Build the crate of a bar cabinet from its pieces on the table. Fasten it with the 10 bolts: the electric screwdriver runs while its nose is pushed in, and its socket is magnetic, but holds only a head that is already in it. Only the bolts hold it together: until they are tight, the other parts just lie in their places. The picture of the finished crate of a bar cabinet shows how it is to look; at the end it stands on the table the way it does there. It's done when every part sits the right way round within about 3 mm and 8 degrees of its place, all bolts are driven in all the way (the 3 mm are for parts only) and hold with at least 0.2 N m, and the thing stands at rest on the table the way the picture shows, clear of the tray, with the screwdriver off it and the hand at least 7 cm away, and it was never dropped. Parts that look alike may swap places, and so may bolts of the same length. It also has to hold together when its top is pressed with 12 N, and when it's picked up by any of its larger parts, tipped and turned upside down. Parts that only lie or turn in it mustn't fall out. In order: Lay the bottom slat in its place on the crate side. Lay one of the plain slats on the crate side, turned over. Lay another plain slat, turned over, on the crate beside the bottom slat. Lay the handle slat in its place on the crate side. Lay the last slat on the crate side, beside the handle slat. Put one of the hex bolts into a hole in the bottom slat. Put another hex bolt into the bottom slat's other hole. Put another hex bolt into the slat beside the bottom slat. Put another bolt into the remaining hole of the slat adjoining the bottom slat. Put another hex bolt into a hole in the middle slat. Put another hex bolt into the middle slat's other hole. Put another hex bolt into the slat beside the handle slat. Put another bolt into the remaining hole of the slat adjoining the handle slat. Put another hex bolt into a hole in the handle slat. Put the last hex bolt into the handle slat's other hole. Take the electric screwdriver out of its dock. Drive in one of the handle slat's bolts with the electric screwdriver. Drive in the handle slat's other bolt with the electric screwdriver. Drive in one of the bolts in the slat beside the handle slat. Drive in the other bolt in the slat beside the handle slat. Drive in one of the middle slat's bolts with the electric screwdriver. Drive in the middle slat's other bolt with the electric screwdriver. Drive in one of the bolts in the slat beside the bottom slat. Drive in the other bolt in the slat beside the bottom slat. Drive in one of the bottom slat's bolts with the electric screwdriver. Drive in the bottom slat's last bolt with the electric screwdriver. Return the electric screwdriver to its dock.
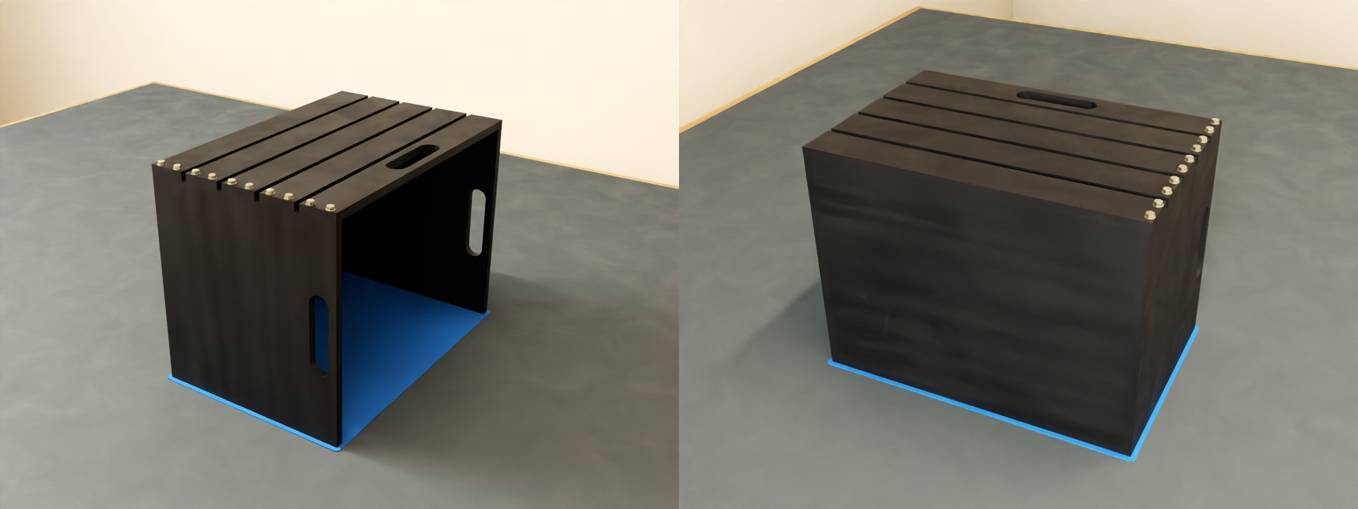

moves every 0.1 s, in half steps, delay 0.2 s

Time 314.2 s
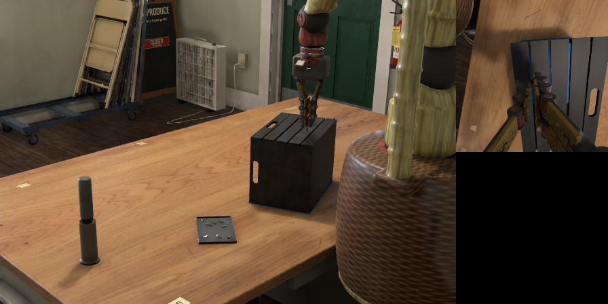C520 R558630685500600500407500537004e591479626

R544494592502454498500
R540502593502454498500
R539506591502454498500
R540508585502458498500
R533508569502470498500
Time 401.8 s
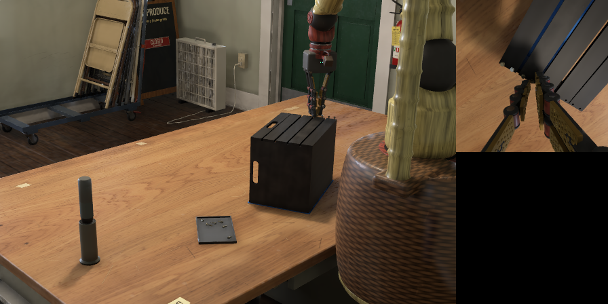C520 R569636731499600500402499479012e591494659

hold
hold
hold
hold
hold
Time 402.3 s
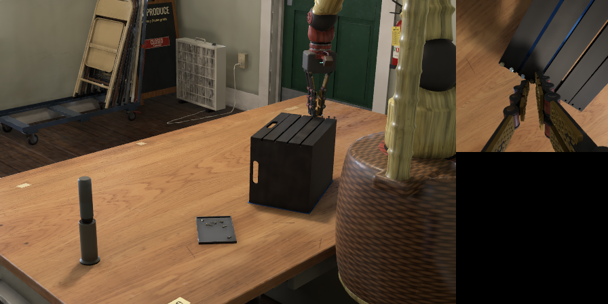C520 R569637731499600500402499479012e591494659

hold
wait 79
R500488498
R498472498
R484464480500502498500
R462468450500506498500
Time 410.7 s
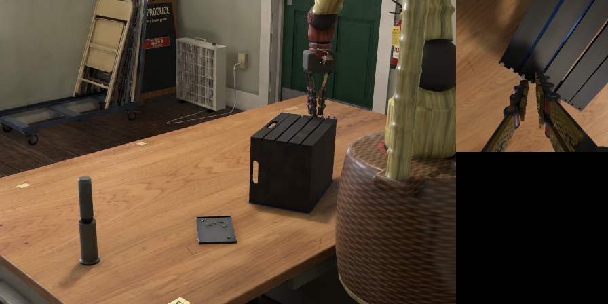C520 R569635731499600500402499479012e591494658

R444478423500510500500
R436484411500512500500
R439490410500512500500
R440492412500512502500
R438496412498514502500
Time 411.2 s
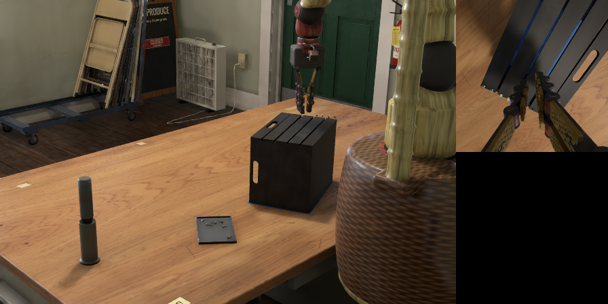C520 R557629715500600501401501486012e587487648

R434496411498514502500
R435498409498512502500
R437496409498512502500
R437496408498512502500
R438496406500512502500
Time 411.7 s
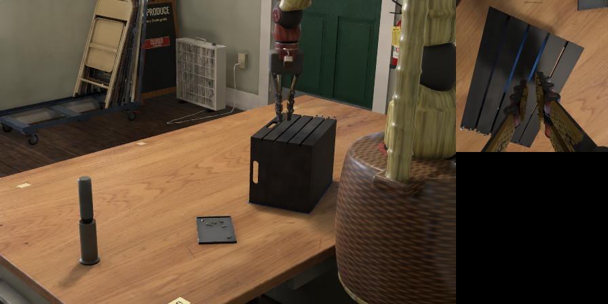C520 R540629692500600501400500498012e582483635

R437498408500512502500
R437502409498512502500
R434504411498514502500
R436504411498514502500
R440508412498512502500
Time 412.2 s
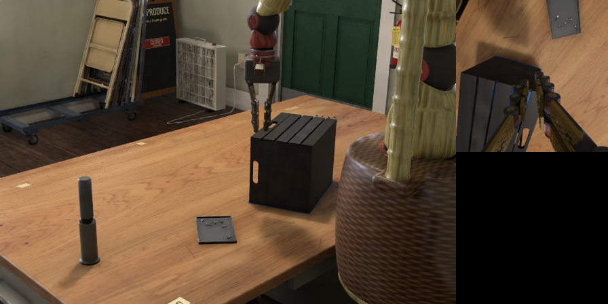C520 R521630665501600501401501511012e574481622

R444520413498512502500
R451544427498514502500
R465574449498514502500
R477594466497514503500
R485600474497512503500
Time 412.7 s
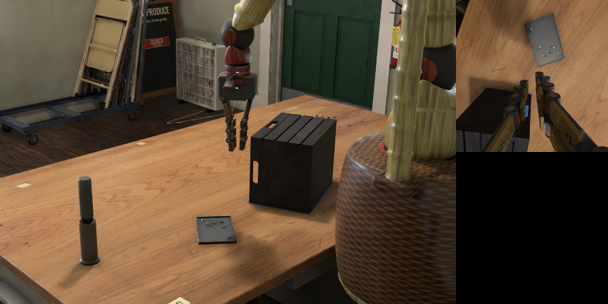C520 R507637646502600501402501522012e565484616

R487598476500512502500
R485598476500514502500
R483598476502512502500
R486596478502512502500
R492582482500508502500
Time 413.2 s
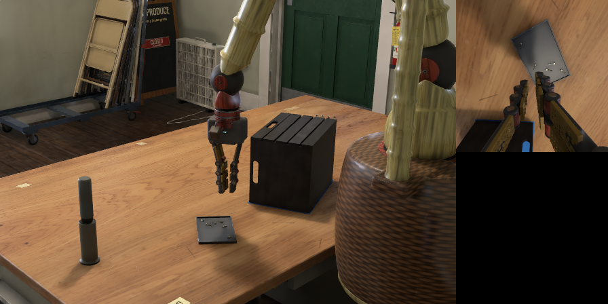C520 R502664639502600500406502533012e548499620

R496560491499504504500
R498534498
hold
hold
hold
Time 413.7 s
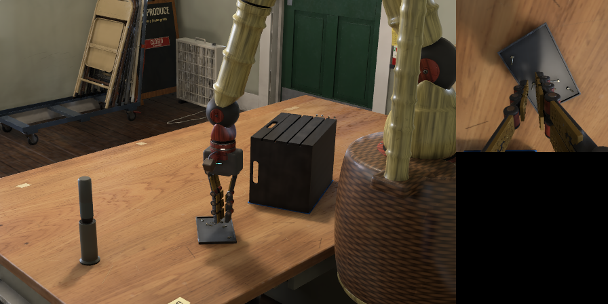C520 R500681636501600500407501538012e537514621

hold
hold
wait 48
R502500500
R502504500500502500500
R502506500
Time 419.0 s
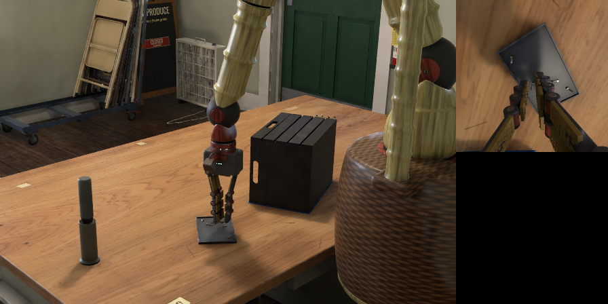C520 R500680636500600501407500538012e537514622

R502506500
R502506500
R502508500500502500500
R502508500
R502508500
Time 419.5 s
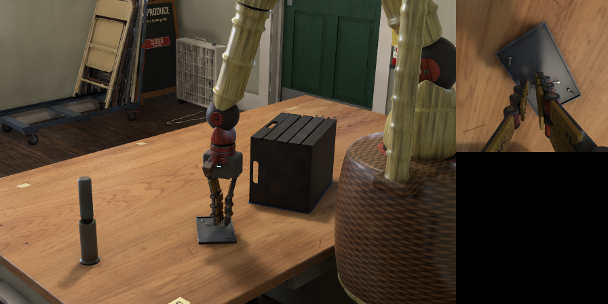C520 R499683636501600500408501538012e535516622

R502508500
R504508499
R504504499
R504500499
hold
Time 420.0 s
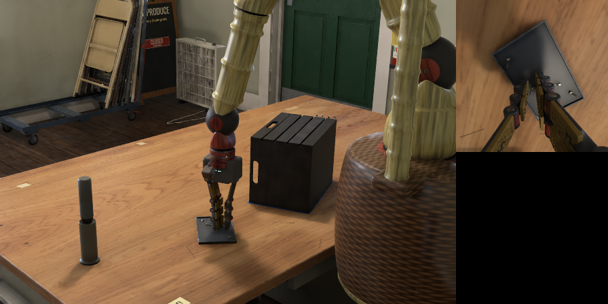C520 R499686636501600500408501539012e534518623

hold
hold
R502498500500500502488
hold
hold
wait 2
